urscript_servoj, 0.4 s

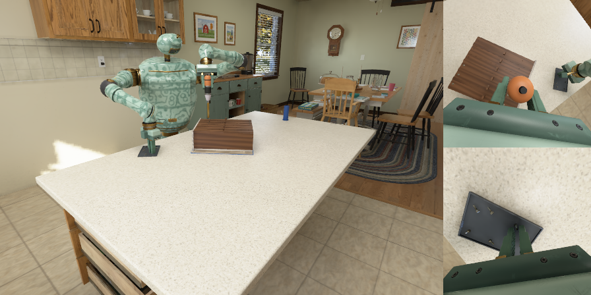R joints 99 27 -106 71 -112 85 -97, 608 -187 775, 0 0 -100, 89 45 0, 10. L joints 126 42 -88 113 116 -100 91, 548 140 1081, 51 -12 -85, -22 -97 0, 35. Torso joints 226. Base. Camera 1854 -267 1240, -88 33 -35, 35 94 0
servoj([1.7261, 0.4649, -1.8560, 1.2361, -1.9607, 1.4817, -1.6914]) # right
rq_move(231) # right
servoj([2.1950, 0.7255, -1.5292, 1.9694, 2.0265, -1.7478, 1.5846]) # left
rq_move(174) # left
set_torso([0.226])
set_base([0.000, 0.000, 0.0000])

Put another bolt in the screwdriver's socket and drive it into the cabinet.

servoj([1.7249, 0.4625, -1.8568, 1.2304, -1.9567, 1.4834, -1.7047]) # right
rq_move(253) # right
servoj([2.1973, 0.7255, -1.5285, 1.9694, 2.0286, -1.7492, 1.5853]) # left
rq_move(255) # left
set_base([0.000, 0.000, 0.0002])
